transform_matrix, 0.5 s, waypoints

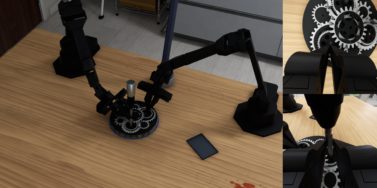R 343 -10 85, 13 87 -47, 99 -12 5, 11. L 241 24 43, 37 -16 -92, -4 -99 16, 0. Camera 1323 502 1231, -66 -31 -68, -41 91 -1
right matrix: 0.008 0.991 0.132 0.343 0.471 -0.120 0.874 -0.010 0.882 0.055 -0.468 0.085; gripper: 0.011
left matrix: 0.930 -0.045 0.366 0.241 0.017 -0.986 -0.164 0.024 0.368 0.158 -0.916 0.043; gripper: 0.000

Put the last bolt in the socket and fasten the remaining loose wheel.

right matrix: -0.204 0.941 -0.269 0.343 0.424 0.332 0.842 -0.009 0.882 0.058 -0.467 0.084; gripper: 0.001
left matrix: 0.930 -0.044 0.365 0.240 0.017 -0.986 -0.164 0.024 0.368 0.158 -0.916 0.043
